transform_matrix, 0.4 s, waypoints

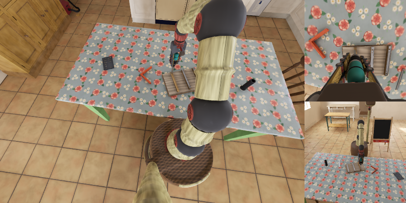R 587 -191 928, 1 -1 -100, -8 -100 1, 34. Base. Camera 34 171 1632, 38 -13 -91, -31 -95 0
matrix: 0.997 -0.078 0.010 0.587 -0.078 -0.997 -0.012 -0.191 0.011 0.011 -1.000 0.928; gripper: 0.034
base: 0.000 0.000 0.000

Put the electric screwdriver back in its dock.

matrix: 0.997 -0.078 0.015 0.588 -0.078 -0.997 -0.024 -0.190 0.017 0.022 -1.000 0.927; gripper: 0.000
